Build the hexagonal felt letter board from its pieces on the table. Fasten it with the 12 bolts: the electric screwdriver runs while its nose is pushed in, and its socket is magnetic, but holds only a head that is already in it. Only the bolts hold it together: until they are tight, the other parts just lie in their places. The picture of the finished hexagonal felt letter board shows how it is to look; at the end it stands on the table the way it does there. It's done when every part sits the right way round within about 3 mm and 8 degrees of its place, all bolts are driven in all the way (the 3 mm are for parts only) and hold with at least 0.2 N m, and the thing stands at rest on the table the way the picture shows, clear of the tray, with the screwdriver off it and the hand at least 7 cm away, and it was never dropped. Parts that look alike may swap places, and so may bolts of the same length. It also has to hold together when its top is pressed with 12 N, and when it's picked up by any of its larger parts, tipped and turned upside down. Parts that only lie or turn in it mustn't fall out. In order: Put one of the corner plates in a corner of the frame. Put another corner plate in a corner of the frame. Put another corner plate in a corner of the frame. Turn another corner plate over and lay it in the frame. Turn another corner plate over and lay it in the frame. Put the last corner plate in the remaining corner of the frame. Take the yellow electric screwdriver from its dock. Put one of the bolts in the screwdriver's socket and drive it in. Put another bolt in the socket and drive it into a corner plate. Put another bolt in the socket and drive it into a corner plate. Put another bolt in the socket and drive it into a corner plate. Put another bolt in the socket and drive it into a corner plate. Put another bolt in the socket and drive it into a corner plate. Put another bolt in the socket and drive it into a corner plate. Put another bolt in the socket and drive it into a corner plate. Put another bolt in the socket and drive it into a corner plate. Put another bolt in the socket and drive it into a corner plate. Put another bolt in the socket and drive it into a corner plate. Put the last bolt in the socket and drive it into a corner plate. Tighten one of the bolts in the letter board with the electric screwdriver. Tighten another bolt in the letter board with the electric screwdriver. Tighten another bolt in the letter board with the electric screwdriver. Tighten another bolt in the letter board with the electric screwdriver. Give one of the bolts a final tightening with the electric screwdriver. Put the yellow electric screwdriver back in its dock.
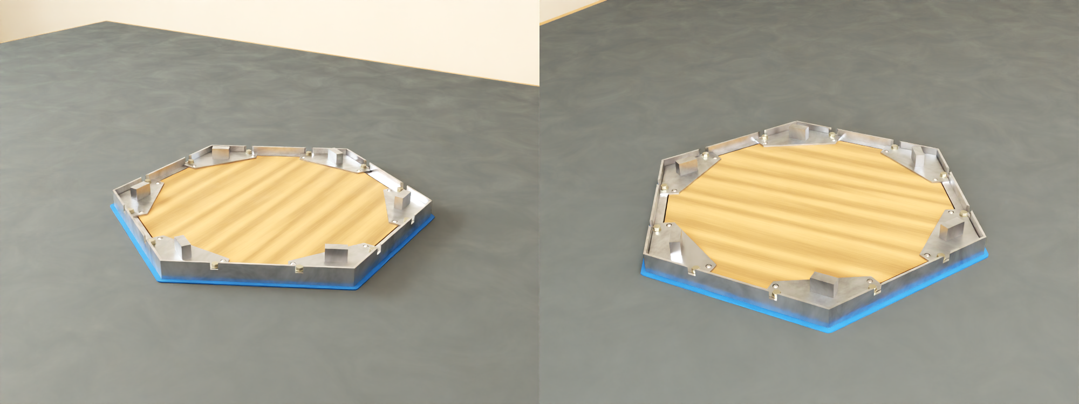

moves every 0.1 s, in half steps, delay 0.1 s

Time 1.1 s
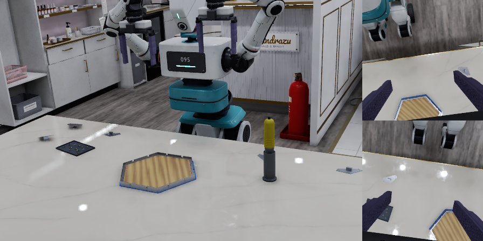C519 R445592709499600500587501451128e416559770 L524581694500600498586499449128e587542725

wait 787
R500498500 L500498500
R500492500 L500492500
R500478500e500478500 L500478500e500478500
R500464500e497460500 L500464500e503460500
R500452500e494448500 L500454500e504448498
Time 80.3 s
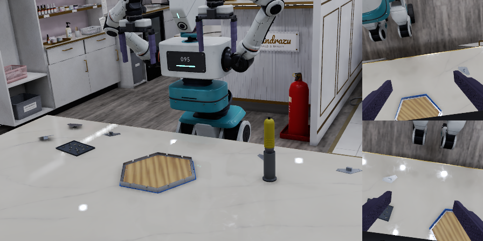C519 R445590709499600500587501451128e416557770 L524579693500600498586499449128e586540725

R500446500e497444500 L500446500e503442500
R500438500e496436499 L500438500e501434499
R500436500e494430497 L500434500e506428497
R500436500e490428496 L500436500e508422494
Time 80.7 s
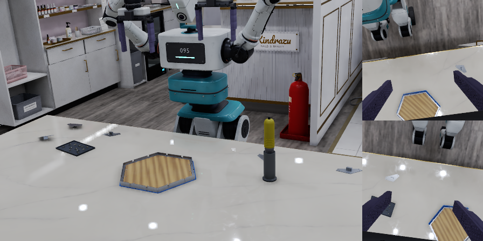C519 R445578710500600500587500451128e417545771 L524567694500600498586500449128e586529725

R501440499e484430494 L500442500e512420492
R501448499e480434492 L500448500e518422489
R500458497e476442491 L500458500e518428489
R499472499e474454490 L499472499e518440489
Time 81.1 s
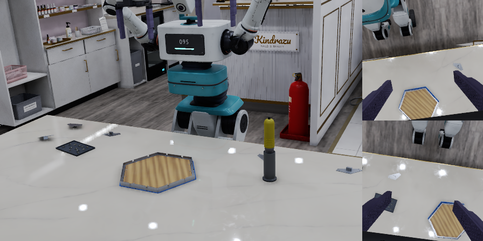C519 R445565710500600499587500451128e419533771 L524554694499600498586500449128e584519726

R500486500e476470491 L499486499e518458489
R501496499e481484494 Le515476489
hold
hold
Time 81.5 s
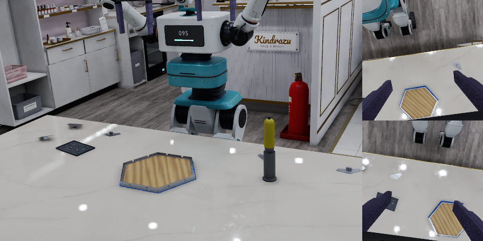C519 R445561709499600500587501451128e416527770 L524550694500600498586499449128e586511725

hold
hold
hold
L500500500
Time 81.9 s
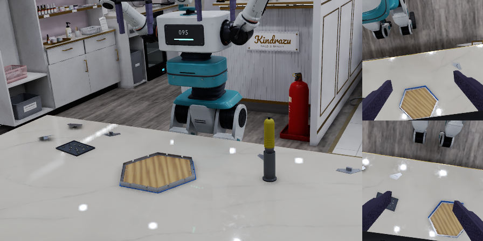C519 R445561709499600500587501451128e415527770 L524550694500600498586499449128e587511725

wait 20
L504500498500498500500
L510498493499496501500
L516498488499494504500e513502507
L523498483497492506500
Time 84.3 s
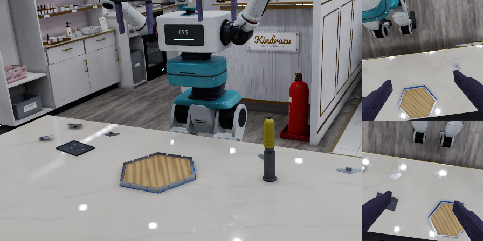C519 R445561709499600500587501451128e416527770 L525550692499600498587500451128e587511725

L530496479497490506500e522506512
L537496474496486507500
L545498471496484507500e532510516
L552500469496482510500e535512518
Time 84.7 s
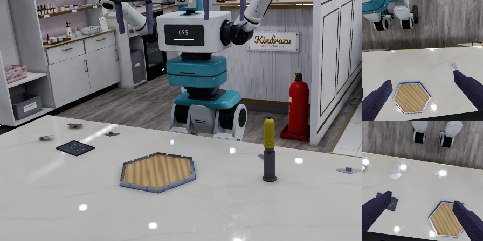C519 R445561709499600500587501451128e416527770 L532549687494600495591504459128e593513727

L558502466498480511500e539516520
L565506465496480513500e543520518
L572510463496478513500e548524519
L576516464498478514500e548530519
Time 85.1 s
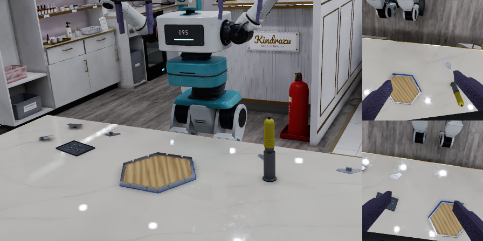C519 R445561709499600500587501451128e416527770 L545550679485599492595512473128e601516731

L579524467499478516500e549534518
L582534467501478514500e549540518
L581542468502478515500e547544514
L578552468504478517500e546550512
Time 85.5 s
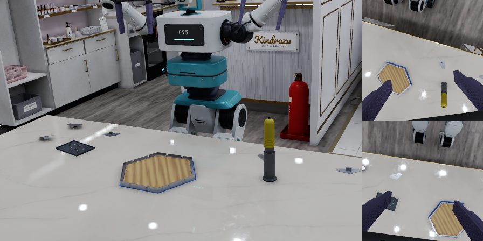C519 R445561709499600500587501451128e415527770 L563556671475596489596524489128e613524734

L574562470504480517500e543554509
L568574473506482517500
L556584475508484515500e535562500
L543592477509488514500
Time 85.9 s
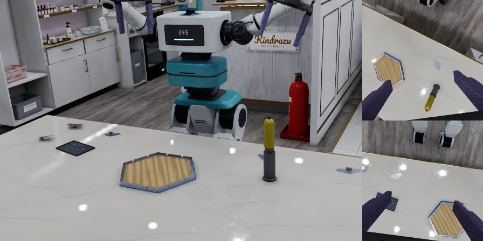C519 R445561709499600500587501451128e416527770 L578570664463592488592538504128e623538736

L530598479509492514500
L519604479510494512500e522566485
L503608481512496511500e516566479
L488608484512500511500e507564474
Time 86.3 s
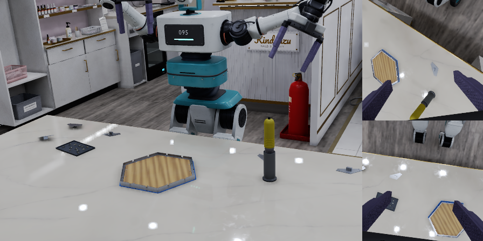C519 R445560709499600500587501451128e416527770 L584592659453588493587547513128e629552734

L475608485512504508500e501562469
L465604487510506504500e496558466
L457600488509508502500e488550462
L453596489508508500500
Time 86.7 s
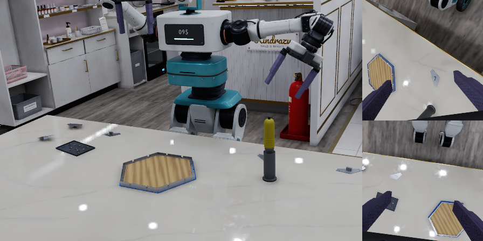C519 R445561709499600500587501451128e415527770 L578615656448585502585551514128e629565727

L450586489507510495500
L449578491504512493500
L451574491501512490500e476526459
L456566489501512487500e473514459
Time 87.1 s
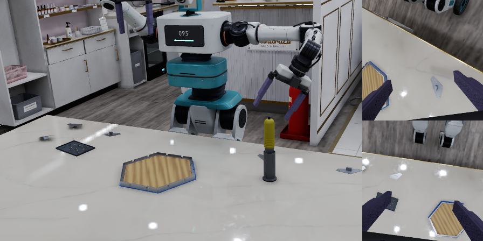C519 R445561709499600500587501451128e416528770 L566634654451587510587548509128e625575717

Re497500500 L461558489499512486500e470506459
L467550486496512483500
L469542480493516480500e466492458
Re501498501 L471536479493516478500e461480456
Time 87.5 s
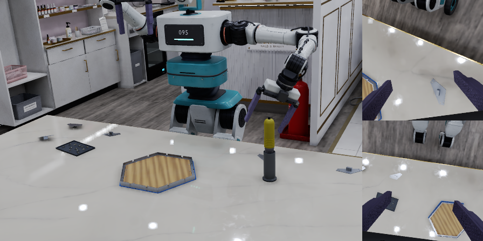C519 R445561709499600500587501451128e415528770 L559645652461591513592540501128e619578710

L482532481492514479500
L493524480491512481500e475486474
Re500498500 L498518482492510482500e475478477
L502512477491510483500e476476478
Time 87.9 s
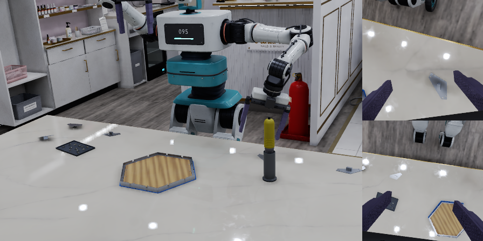C519 R445560709499600500587501451128e415527770 L555652648477597511596524489128e611575701

Re503506500 L505506474491510483500
L508502477489508485500e481478485
Re504504501 L510500480489506485500
L509494478491506486500e483474489
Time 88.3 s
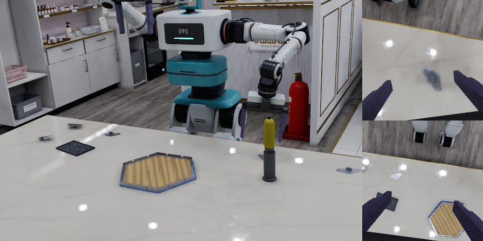C519 R445560709499600500587501451128e415527770 L556654643489599505597512481128e606571697

L511500483492506488500
L508492480493504490500e486476492
L509498490497502492500
L507494490497502494500
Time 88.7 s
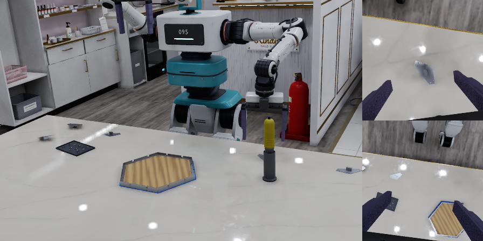C519 R445561709499600500587501451128e415527770 L558654639498600500597502477128e603567695

L504498493497502497500
L501498496e496492499
L501500499499500499500
hold
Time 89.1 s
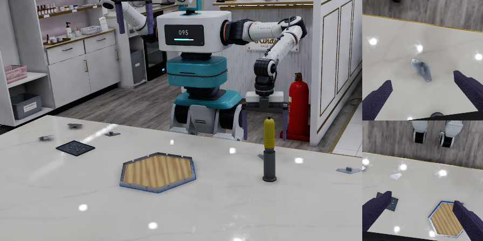C519 R445561709499600500587501451128e416527770 L559653638500600498597500476128e602565695

hold
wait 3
L500502500500500500460
L501510501500500500460
L501522501500498500460e501514499
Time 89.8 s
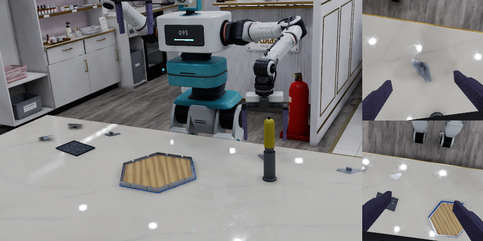C519 R445561709499600500587501451128e416527770 L559654638500600498597499476127e602565695

L500536503500498500460
L501546501500498500460e498528496
L500548500500498500460
L500548503500498500460
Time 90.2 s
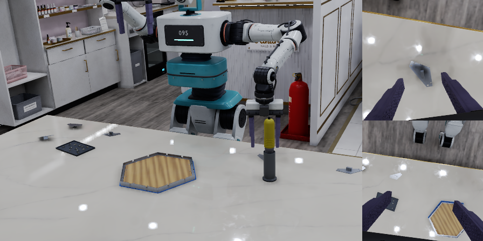C519 R445561709499600500587501451128e416528770 L559662638500600498597499478067e602569694

L499540501500500500464
L500534500
L500526500
L500516500
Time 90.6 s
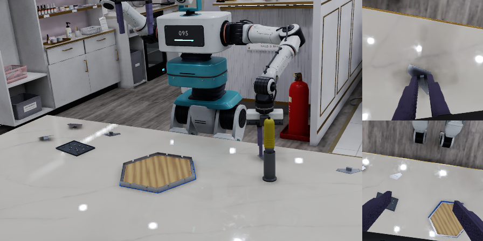C519 R445561709499600500587501451128e416528770 L559671639501600499598499478020e600573693

hold
hold
L500500500500500500480
hold
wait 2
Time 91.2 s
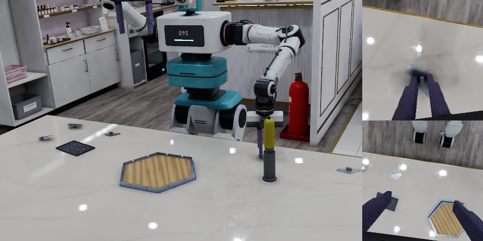C519 R445561709499600500587501451128e416528770 L559672639501600499598499478020e599573692

hold
hold
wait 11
R497502503500500500460 L500496500
R493510507500500500460e485496511 L500488500
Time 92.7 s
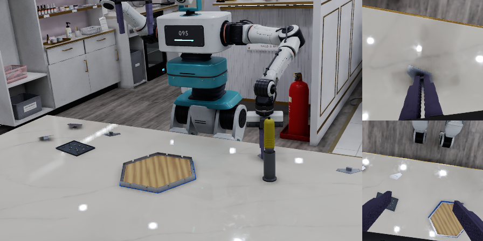C519 R445561709499600500587501451128e416528770 L559672639501600499598499478007e599573692

R485520516500500500460e473494524 L496472499
R473536527500500500460e459494541 L487452496500498500500
R465550538500500500460e453492557 L469446499500494500500
R457560547500500500460e448496566 L439458501500492500500
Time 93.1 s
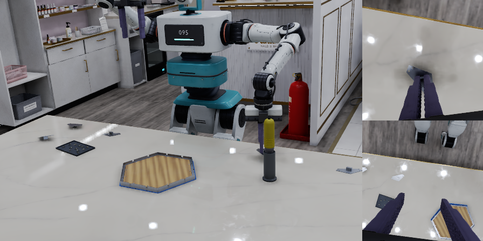C519 R441567714499600500587501451065e410527776 L557664638500600498598499479007e600571693

R454566550501500499471 L415476504500492500500
R455570549 L402490503500492500500
R457570547e447532552 L400496503500492500500
R455570549500500500500 L401496501500492500500
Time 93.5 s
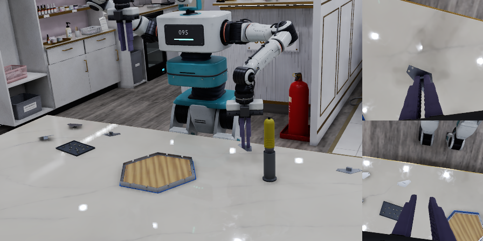C519 R431582725500600500587500451025e398530789 L538660639501600498599499485007e592568688

R453568552 L402496500499490501500
R453568554 L401498499500490503500
R453568554 L402500497499490501500
R456564551e469540561 L401500499500490500500
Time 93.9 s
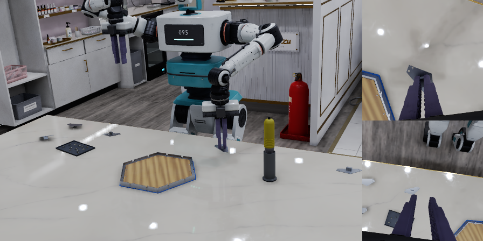C519 R421597736499600500587500451025e387538801 L517659638500600499600499493007e576568683

R454564550 L401500499500492500500
R454564550 L401500501499492501500
R453568552 L408506503499492501500e417510502
R453568552 L424520503499494501500
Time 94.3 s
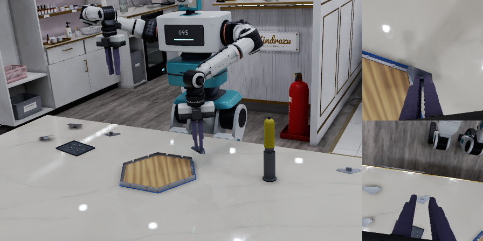C519 R411612747500600500587500451025e381549815 L495659639501600499600499499007e557571681

R454568550 L443528500499496501500
R458570551 L469526499
R460570553 L487520499
R454568553e506542568
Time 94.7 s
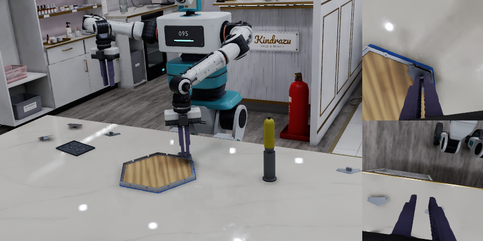C519 R401627759500600500587500451025e379561830 L485665639501600499600500502007e543576682

R454564550 L499502499
R459558544
R468548535
R478532524
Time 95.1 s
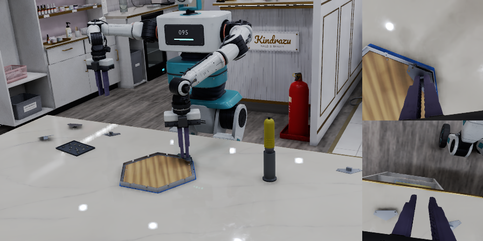C519 R392641769500600500587500451025e381570844 L484666639500600499600500502007e543576683

R486518515
R495508506
hold
hold
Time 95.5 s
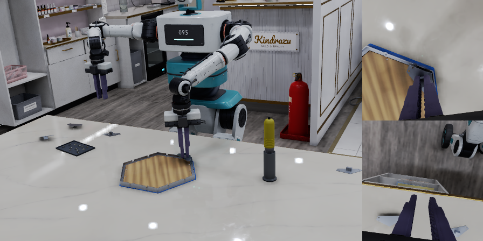C519 R390644772500600500587500451025e382573848 L484666639500600499600500502007e543576683

R500498500
hold
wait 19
L500504500
L503512500499498499500
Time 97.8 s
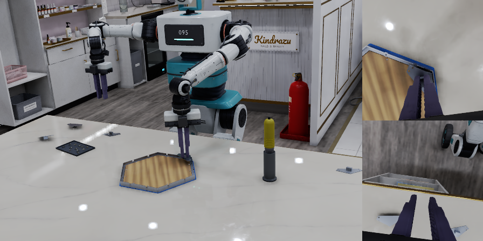C519 R390644772499600500587501451025e382573848 L484666639500600499600500502007e543576683

L503516500
L501514501
L501508501
L503504503
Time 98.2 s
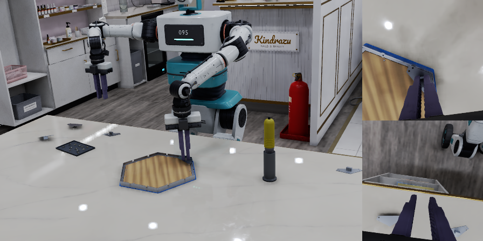C519 R390644772499600500587501451025e382573848 L485669639501600498600499503007e542578683

L503504503
L500504500
L500506500
L500506500
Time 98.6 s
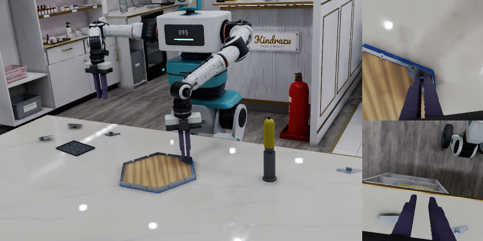C519 R390644772499600500587501451025e382573848 L485669639501600498600499503007e543578682

hold
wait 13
L500504500501500499514
L500504500501500499507
hold
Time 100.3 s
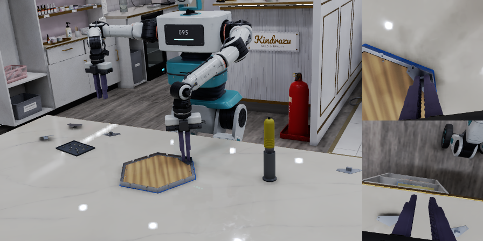C519 R390644772499600500587501451025e382573848 L485670639501600499600499503007e542579683

hold
hold
hold
hold
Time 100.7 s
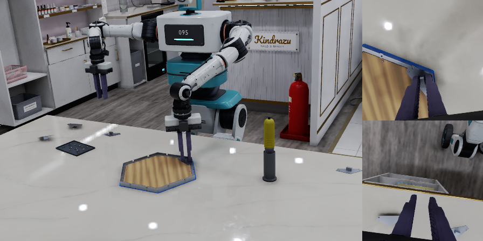C519 R390644772499600500587501451025e382573848 L485670639501600499600499503013e542579683

hold
hold
hold
L500502500
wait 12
L500498500
L500490500
L500474500
L500456500
L500440497
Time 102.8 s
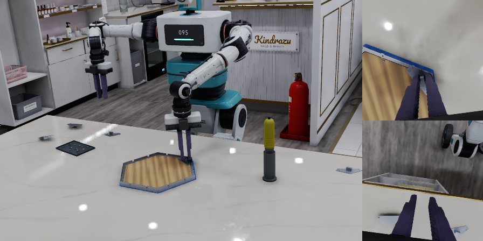C519 R390644772499600500587501451025e382573848 L485668639501600499600499503014e543577683

L500430500
L500430500
L500440500e507464501
Re500498500 L500456500
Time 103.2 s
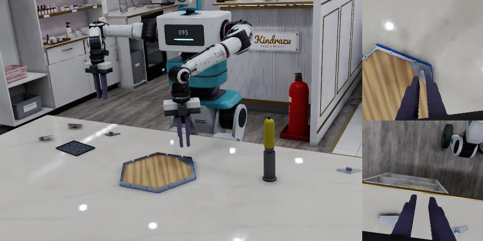C519 R390644772499600500587501451025e382573848 L485653639501600498600499503014e546570682

L501474501e501482501
Re500510500 L501488501
hold
hold
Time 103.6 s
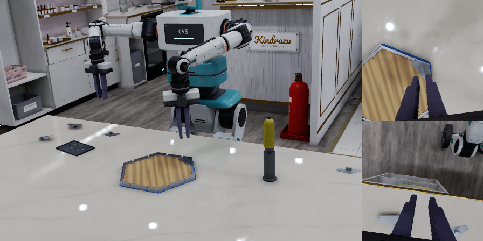C519 R390644772499600500587501451025e382573848 L485646639501600498600499503014e546566682

hold
hold
B500500501
R501500496 L506500500 B500500507
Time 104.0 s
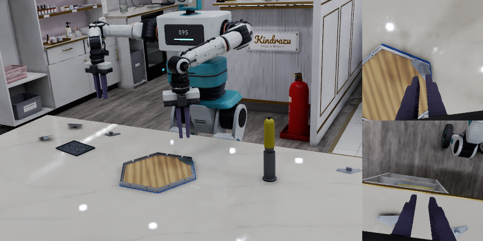C519 R390644772499600500587501451025e382573848 L485646639501600499600499503014e546566682

R504500487500496500500 L518500498500498500500 B500500516
R506500476500494500500 L532500494500494500500 B500500525
R509500470500494500500 L542502495500492500500 B500500534
R510500468500492500500 L545500498500492500500e541488500 B500500542
